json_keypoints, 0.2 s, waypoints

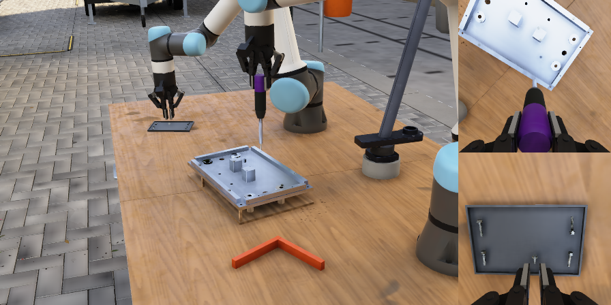R 505 -599 807, -3 1 -100, 94 -34 -4, 11. L 307 -116 1022, -1 -2 -100, 71 -70 0, 31. Camera 708 1235 1393, -21 -90 -38, -97 24 -4
{"right": {"points": [509.1, -599.8, 926.6, 490.3, -593.5, 807.3, 519.4, -604.2, 806.2]}, "left": {"points": [308.9, -114.1, 1141.8, 325.6, -134.2, 1021.9, 289.3, -98.2, 1021.7]}}

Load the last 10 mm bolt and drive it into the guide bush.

{"right": {"points": [508.6, -600.7, 921.6, 490.1, -594.6, 802.2, 518.8, -605.1, 801.2]}, "left": {"points": [308.9, -114.1, 1139.8, 314.6, -123.3, 1019.9, 300.4, -109.2, 1019.8]}}
